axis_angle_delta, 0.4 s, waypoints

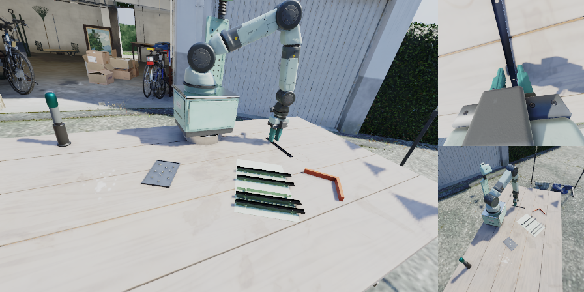R 160 341 26, 0 0 -100, -6 -100 0, 27. Camera 861 -373 451, -77 43 -47, 43 90 11

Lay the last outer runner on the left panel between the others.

position: -0.2 -0.1 -1.3; rotation: 0.02 -1.00 0.00 0.5
